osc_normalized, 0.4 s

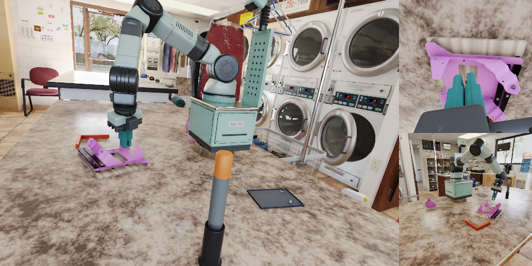R 416 103 105, -5 -29 -95, 88 44 -18, 6. Camera 500 835 371, -42 -86 -28, -91 41 10

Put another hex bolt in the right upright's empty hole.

[0.136, -0.521, -0.169, -0.177, -0.268, -0.456, 1.00]
